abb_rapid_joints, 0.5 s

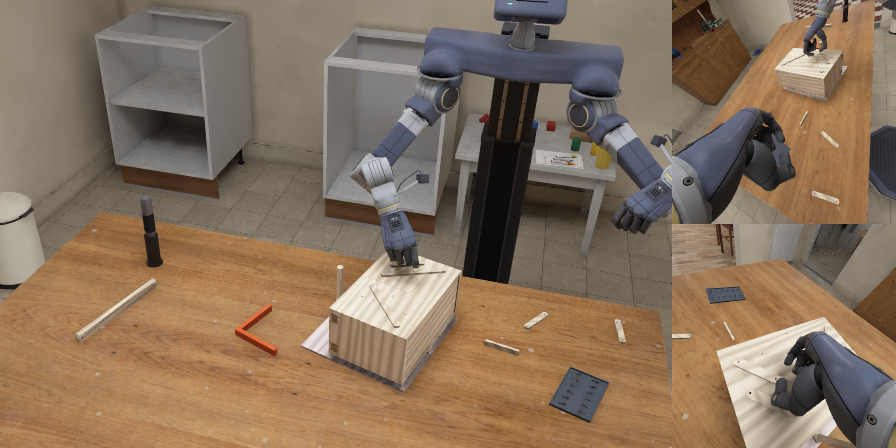R joints 38 50 -46 82 58 -84 -1, 555 -166 201, -20 26 -95, 90 43 -7, 12, tips 17 28 106, 17 66 108, 7 44 74, -10 40 66, -22 39 59. L joints 50 67 -31 78 80 -116 -26, 477 312 346, -21 -13 -97, -67 74 5, 5, tips 17 -33 104, 20 -62 106, 6 -43 73, -10 -40 64, -21 -39 58. Torso joints 603. Base. Camera 2016 47 1230, -81 -23 -53, -28 96 2
T_ROB_R: MoveAbsJ [38.3,49.5,-46.3,81.9,58.1,-84.4,-0.6], vmax, fine, tool0;
T_ROB_R: g_MoveTo 11.9;
T_ROB_R: Set_thumb [17.3,28.1,106.2];
T_ROB_R: Set_index [17.4,65.9,107.6];
T_ROB_R: Set_middle [6.6,44.0,74.3];
T_ROB_R: Set_ring [-9.9,40.2,66.1];
T_ROB_R: Set_little [-21.6,39.3,59.2];
T_ROB_L: MoveAbsJ [49.9,67.2,-30.6,78.0,79.8,-115.5,-26.0], vmax, fine, tool0;
T_ROB_L: g_MoveTo 4.6;
T_ROB_L: Set_thumb [17.4,-32.6,104.1];
T_ROB_L: Set_index [19.7,-61.5,105.9];
T_ROB_L: Set_middle [6.2,-43.0,72.7];
T_ROB_L: Set_ring [-9.6,-40.3,64.2];
T_ROB_L: Set_little [-20.9,-39.1,58.1];
Set_torso [603.1];
Set_base [0.0,0.0,0.0];

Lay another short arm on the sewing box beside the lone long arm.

T_ROB_R: MoveAbsJ [38.3,49.5,-46.4,81.8,58.1,-84.3,-0.6], vmax, fine, tool0;
T_ROB_R: g_MoveTo 12.3;
T_ROB_R: Set_thumb [17.3,28.0,106.2];
T_ROB_R: Set_index [17.2,65.6,107.5];
T_ROB_R: Set_middle [6.6,44.0,74.4];
T_ROB_R: Set_ring [-9.9,40.3,66.2];
T_ROB_R: Set_little [-21.6,39.4,58.7];
T_ROB_L: MoveAbsJ [66.3,67.4,-56.6,73.2,98.2,-113.1,-49.0], vmax, fine, tool0;
T_ROB_L: g_MoveTo 11.2;
T_ROB_L: Set_thumb [17.0,-28.4,106.4];
T_ROB_L: Set_index [18.0,-66.2,107.8];
T_ROB_L: Set_middle [6.2,-43.2,74.4];
T_ROB_L: Set_ring [-9.6,-40.3,66.2];
T_ROB_L: Set_little [-20.7,-39.1,59.0];
Set_base [0.1,-0.1,0.0];
